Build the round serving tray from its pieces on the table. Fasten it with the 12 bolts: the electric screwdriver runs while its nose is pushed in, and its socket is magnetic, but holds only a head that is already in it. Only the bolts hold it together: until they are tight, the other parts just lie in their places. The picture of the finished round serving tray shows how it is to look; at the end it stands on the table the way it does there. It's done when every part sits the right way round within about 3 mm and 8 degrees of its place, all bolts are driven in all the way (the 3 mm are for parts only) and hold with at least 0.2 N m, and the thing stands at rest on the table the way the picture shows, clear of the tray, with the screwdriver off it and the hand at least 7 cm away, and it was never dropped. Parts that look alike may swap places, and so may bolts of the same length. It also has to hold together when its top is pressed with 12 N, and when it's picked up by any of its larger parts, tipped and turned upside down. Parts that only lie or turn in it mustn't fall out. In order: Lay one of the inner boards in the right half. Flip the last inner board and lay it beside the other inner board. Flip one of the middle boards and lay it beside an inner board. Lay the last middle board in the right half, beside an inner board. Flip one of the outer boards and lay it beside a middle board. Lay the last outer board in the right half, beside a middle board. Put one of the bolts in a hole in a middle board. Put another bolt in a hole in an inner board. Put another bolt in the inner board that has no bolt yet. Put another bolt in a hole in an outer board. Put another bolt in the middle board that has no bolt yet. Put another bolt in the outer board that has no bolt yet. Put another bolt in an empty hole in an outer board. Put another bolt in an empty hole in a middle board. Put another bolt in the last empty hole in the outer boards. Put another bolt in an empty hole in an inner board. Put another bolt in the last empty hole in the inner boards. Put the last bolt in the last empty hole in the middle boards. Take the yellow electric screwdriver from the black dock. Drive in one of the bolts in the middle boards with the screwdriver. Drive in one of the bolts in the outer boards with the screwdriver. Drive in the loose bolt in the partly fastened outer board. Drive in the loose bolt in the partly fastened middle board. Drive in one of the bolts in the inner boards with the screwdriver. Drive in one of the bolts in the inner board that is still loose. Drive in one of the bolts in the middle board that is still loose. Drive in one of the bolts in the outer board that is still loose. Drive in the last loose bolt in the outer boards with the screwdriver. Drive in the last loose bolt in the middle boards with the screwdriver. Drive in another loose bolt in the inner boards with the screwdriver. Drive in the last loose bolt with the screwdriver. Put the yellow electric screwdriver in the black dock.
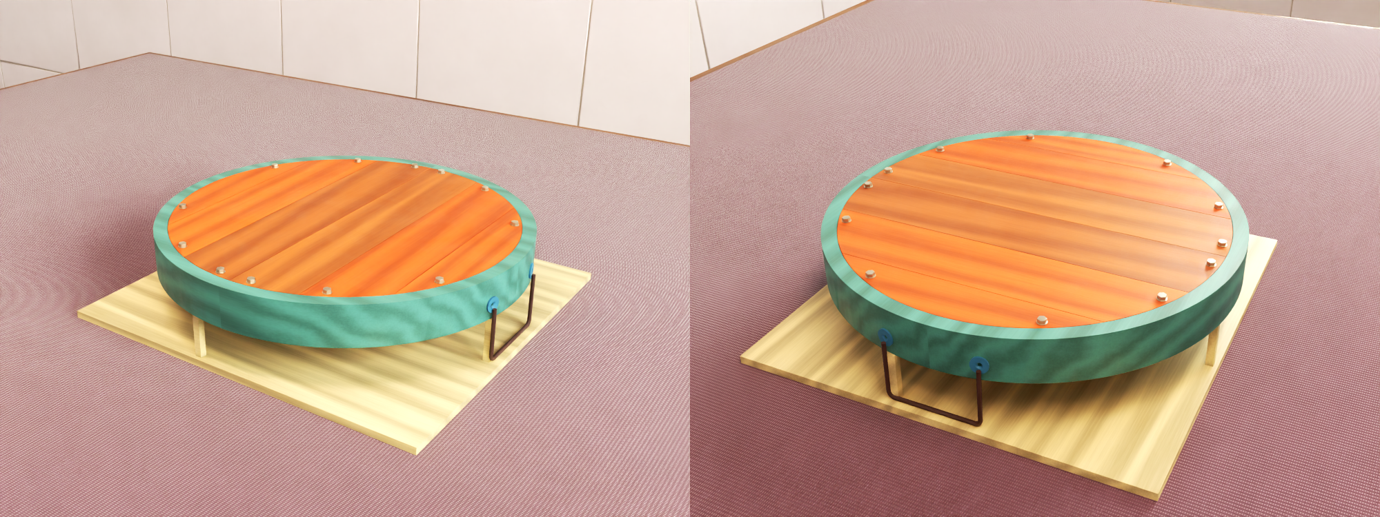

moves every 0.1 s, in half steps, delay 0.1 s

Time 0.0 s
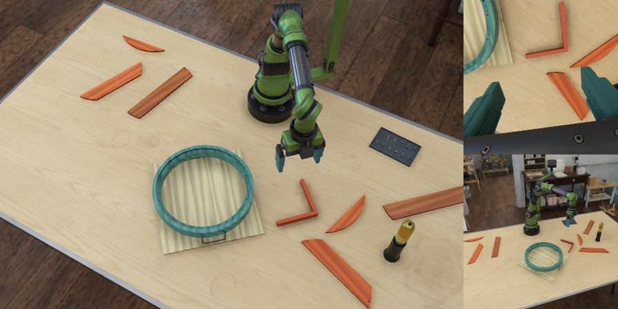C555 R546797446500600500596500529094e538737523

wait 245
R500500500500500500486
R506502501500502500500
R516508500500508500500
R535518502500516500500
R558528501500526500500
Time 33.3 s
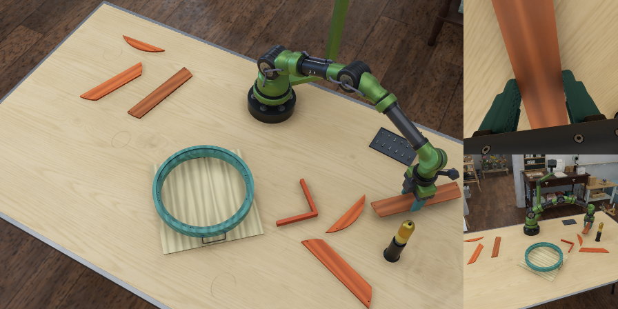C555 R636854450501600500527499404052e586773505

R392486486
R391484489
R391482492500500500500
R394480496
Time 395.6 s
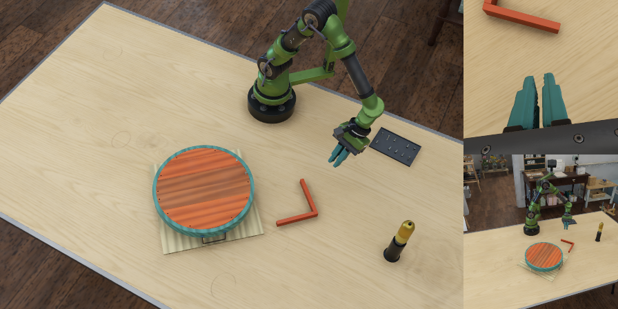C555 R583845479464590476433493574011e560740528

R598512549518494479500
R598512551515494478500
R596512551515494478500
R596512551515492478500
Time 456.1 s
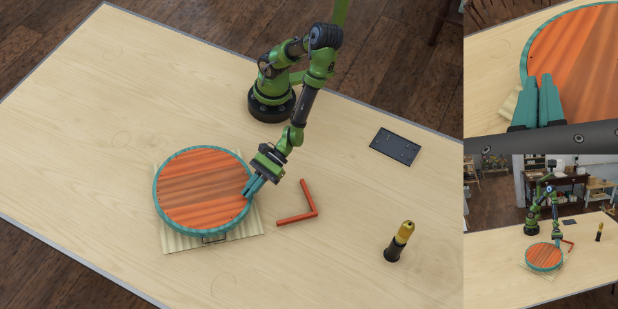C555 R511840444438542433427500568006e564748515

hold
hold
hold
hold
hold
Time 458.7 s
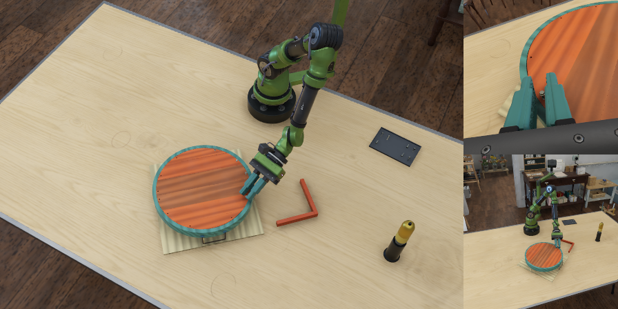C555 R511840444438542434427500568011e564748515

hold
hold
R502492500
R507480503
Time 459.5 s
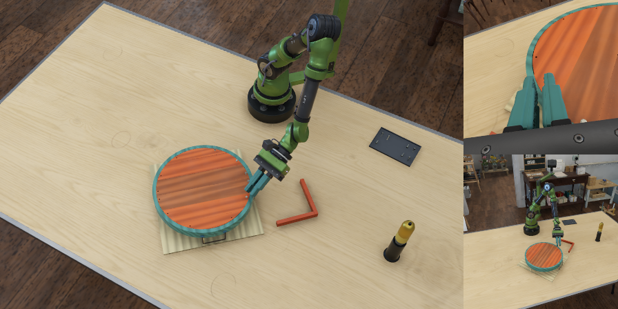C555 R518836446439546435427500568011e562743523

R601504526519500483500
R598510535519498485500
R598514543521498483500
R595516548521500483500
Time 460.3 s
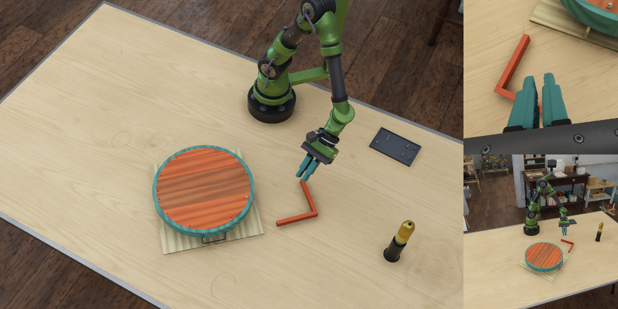C555 R559841463455575451425498566011e560738534

R598514541520500481500
R599512538520498481500
R599512536520498481500
R601512536521498483500
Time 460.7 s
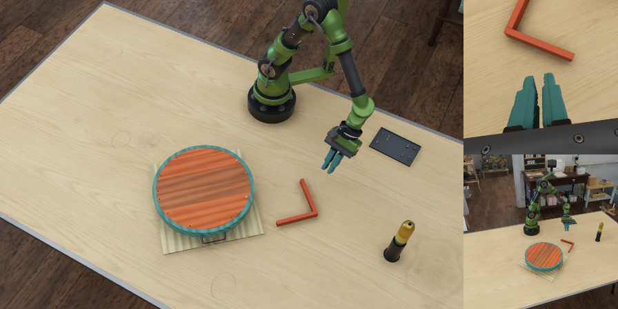C555 R577843471465586462424498565011e561739533

R601512536521498483500
R599514536521500483500
R598512535519500483500
R599510536519498483500e530518489
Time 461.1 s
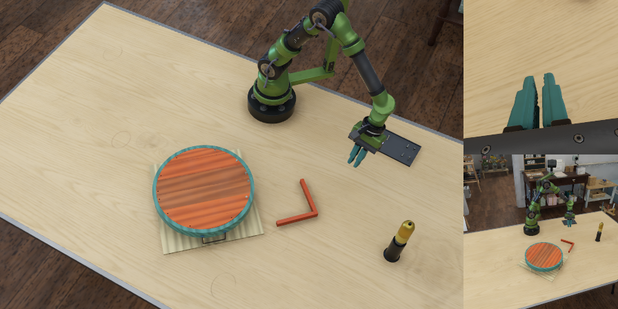C555 R601846480478595477423498564011e568743529

R599510538517498484500
R598510543515498484500
R597510547515498484500
R596510550515498484500
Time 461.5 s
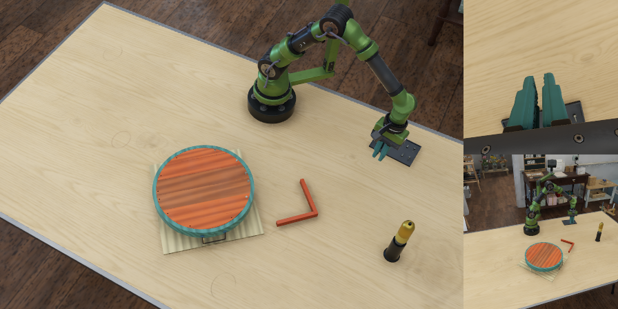C555 R620848487488598487422498563011e573746528

R591508547513498487500
R584508542512500489500
R563506533510500491500
R540504521506500492500
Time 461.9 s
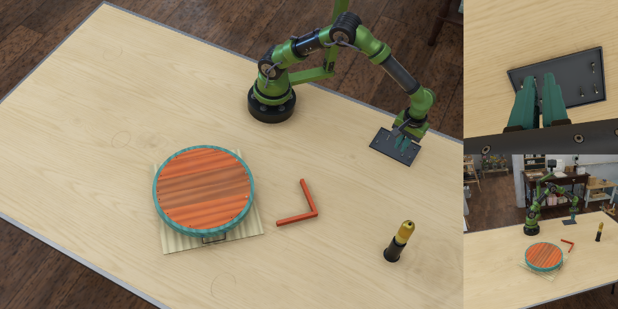C555 R639850497497600497421499562011e580752526

R519500510
hold
hold
hold
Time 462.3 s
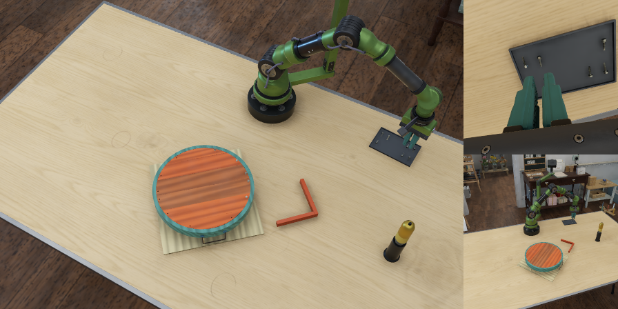C555 R645850500500600500421500562011e582754525

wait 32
R498506499
R494514493
R491528488
R485542481500498500500
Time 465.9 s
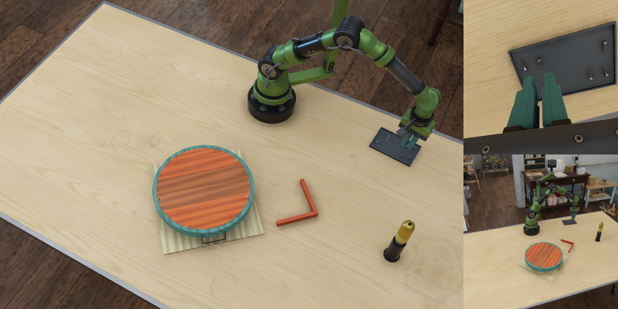C555 R644852499500600500421500562011e583754524

R483544481
R489536488
R495524495
R498516499
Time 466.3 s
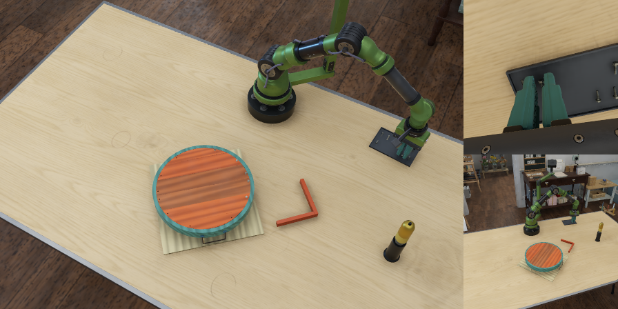C555 R641860496500600500421500561011e584757522

R500510498
R500506500
hold
R500502500
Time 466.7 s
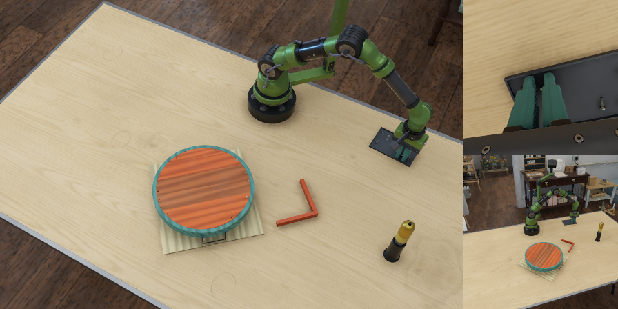C555 R641863496500600500421500561011e584758521

R500502500500500500489
hold
hold
hold
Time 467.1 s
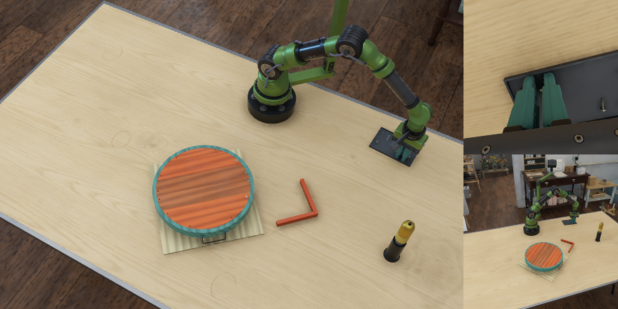C555 R641863496500600500421500561007e584758521

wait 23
R500498500
R500486500
R493476496
R476476487497500505500
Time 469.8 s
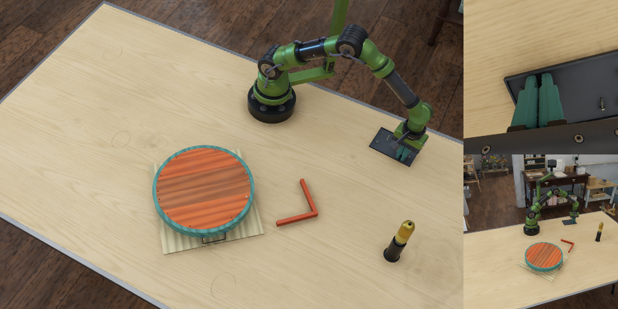C555 R641861496500600500421500561006e583756521

R457480475492502508500
R434482464488502511500
R415484454485502514500
R406486448483502516500e475474516
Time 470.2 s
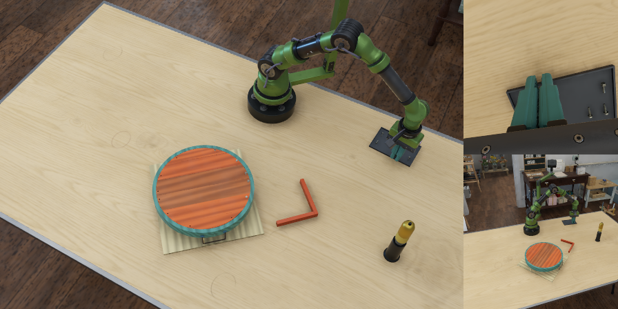C555 R632857491495600495421500562006e580753523

R405486446483502516500
R403484447484500518500
R400484449482502519500
R398482452480502519500
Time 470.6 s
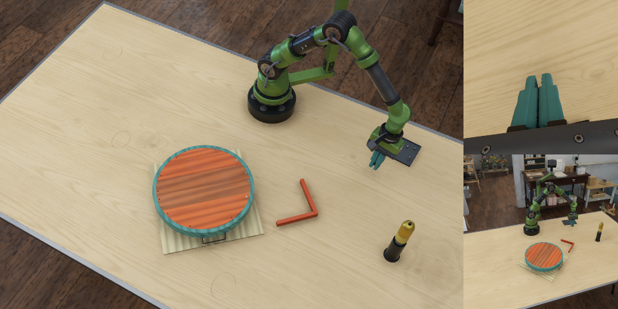C555 R612854480484597483422498563006e574748525

R400482451479502517500
R400484449480502519500
R398486450480502519500
R398484450480502519500
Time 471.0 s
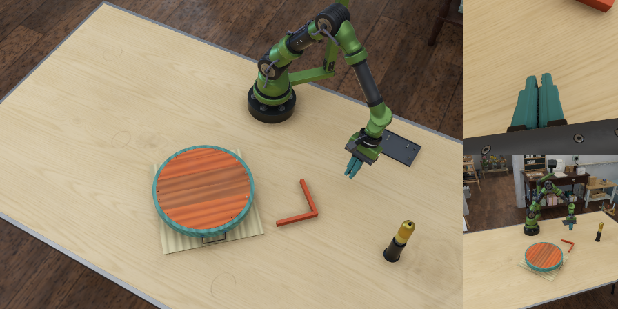C555 R588850468470590468424497565006e568743528

R400480449479502517500
R400480449478502520500e500498508
R400478449478502520500
R404478449480502519500
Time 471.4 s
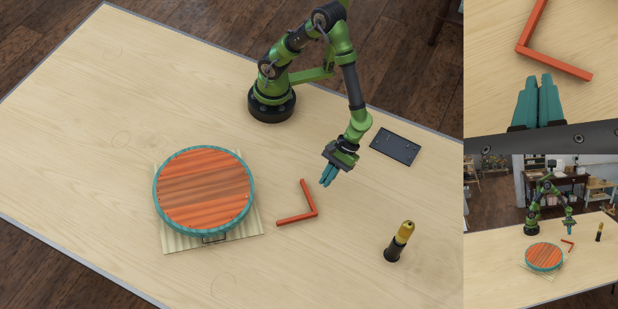C555 R566846457458579455425497566006e567743529

R403478447479502517500
R403480447477502518500
R404480449479502517500
R404482449479502517500
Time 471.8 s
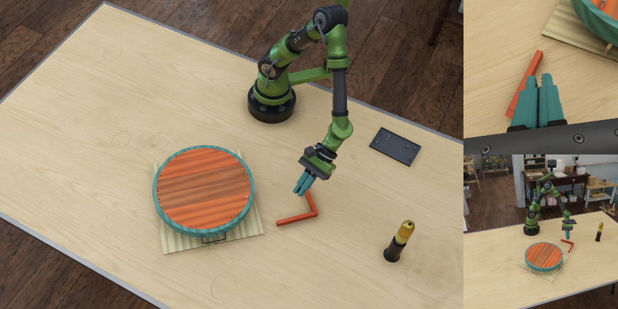C555 R548842447449567446426498567006e568744527

R402482451481500517500
R403484455481500515500
R408484458481500515500
R424488466484502512500
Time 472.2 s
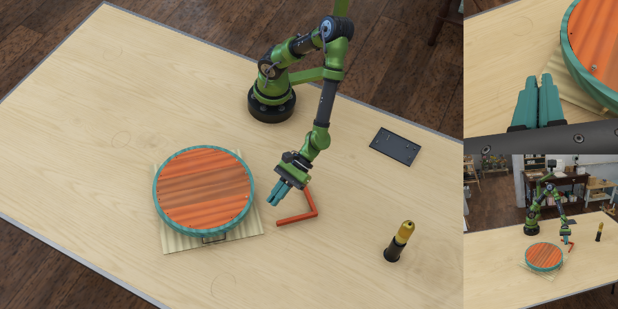C555 R528838436442552438427499568006e573749521

R445490474488500509500
R467494483493500506500
R486496491497500503500
R495498497
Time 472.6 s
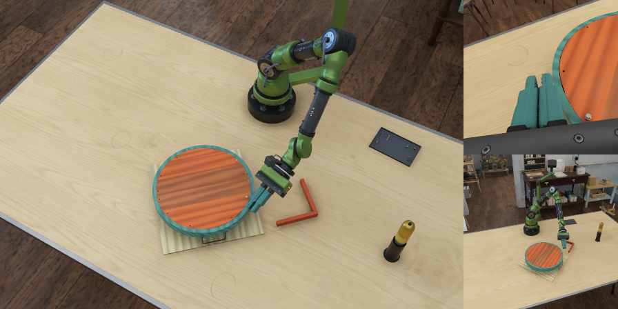C555 R515836431438543434427500568006e574753515

R498498499e504504499
R498498499
hold
hold
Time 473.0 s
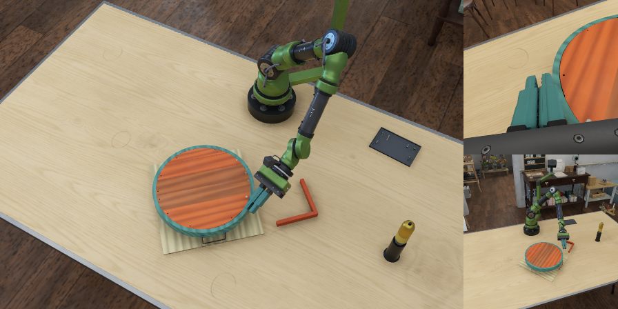C555 R514835430438542434427500568006e574754514

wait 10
R494502499
R483504498
R468506495
R455508490
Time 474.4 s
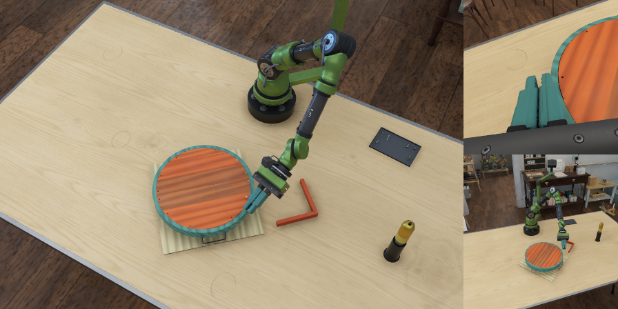C555 R512836430438542434427500568006e573754513

R451508491
R455508494
R469510497
R483512498
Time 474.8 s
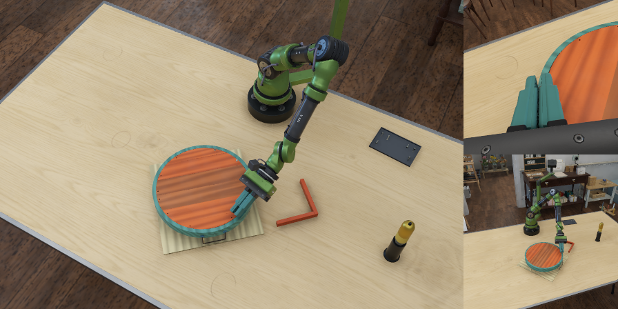C555 R502838428438542434427500568006e567755507

R494512499
R500510500
R500508500
hold
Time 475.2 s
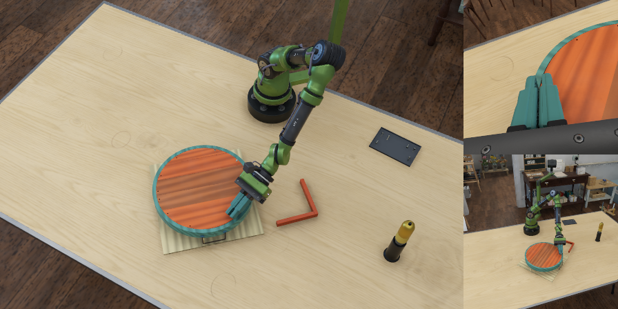C555 R501840428438542434427500568006e566756505

hold
R500502498
hold
hold
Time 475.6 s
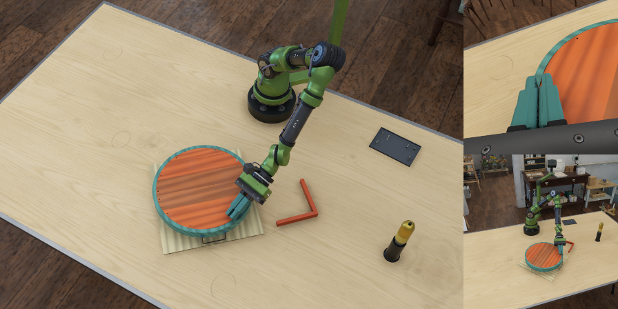C555 R500841427438542434427500568006e566756504

hold
hold
R499502502
hold
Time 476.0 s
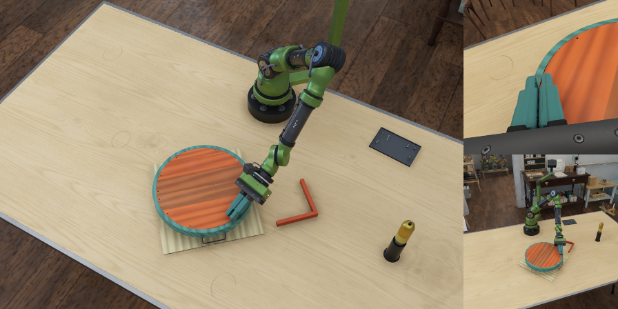C555 R500841427438542434427500568006e566756504

R500500500
hold
hold
hold
hold
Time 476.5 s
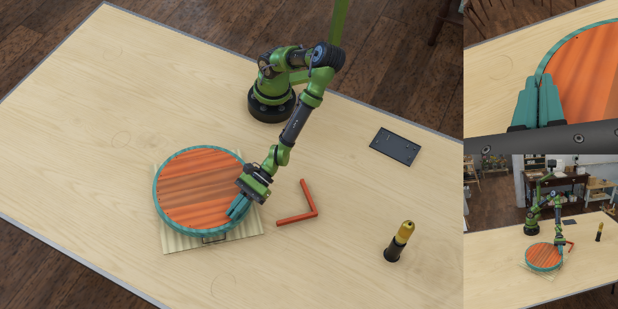C555 R500841428438542434427500568006e566756504

hold
hold
hold
hold
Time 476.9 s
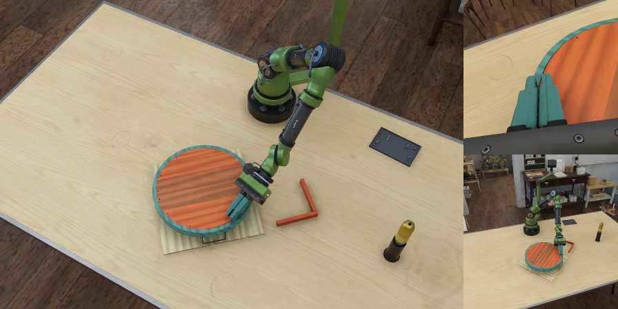C555 R500841428438542434427500568006e566756504

hold
hold
hold
hold
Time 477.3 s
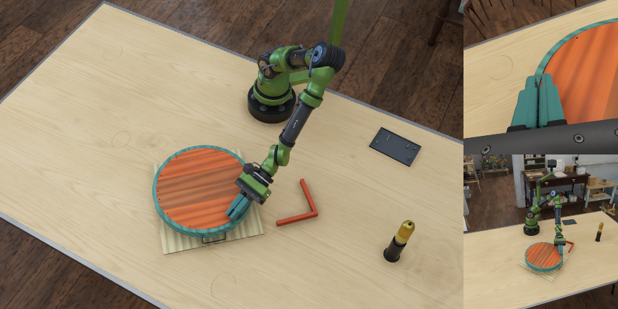C555 R500841428438542434427500568006e566756504

hold
hold
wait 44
R500500500500500500514
R500500500500500500505
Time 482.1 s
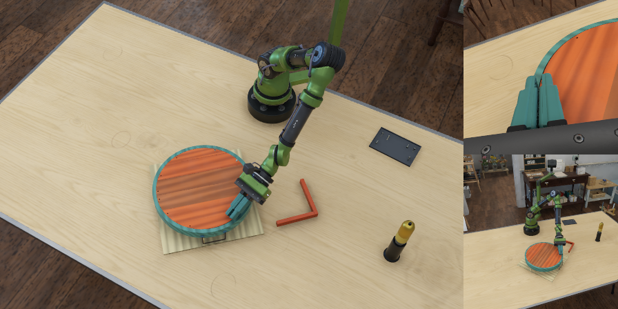C555 R500841428438542434427500568006e566756504

hold
hold
hold
hold
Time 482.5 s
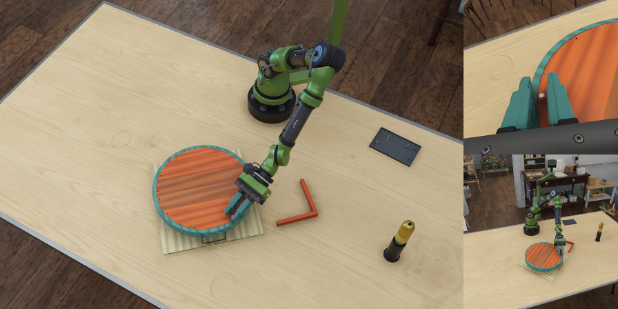C555 R500841428438542434427500568013e566756504

R500494502
R503484503
R516478509501500498500
R536482512505500497500
